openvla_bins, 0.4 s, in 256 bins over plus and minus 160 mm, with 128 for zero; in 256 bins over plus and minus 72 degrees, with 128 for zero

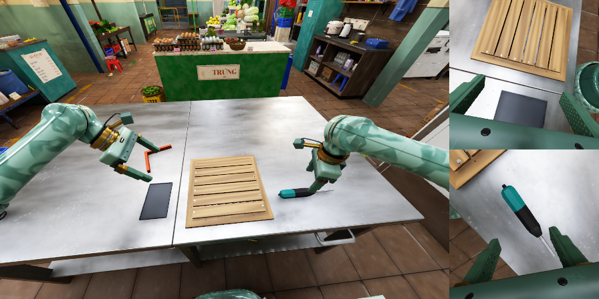R 293 98 505, 3 66 75, 27 -73 63, 72. L -233 42 477, 59 52 62, 13 70 -70, 110. Base. Head -6 45. Camera 561, 0 -71 -71

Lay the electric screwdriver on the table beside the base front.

126 121 116 128 123 150 167 128 128 128 128 128 128 255 128 128 128 128 128
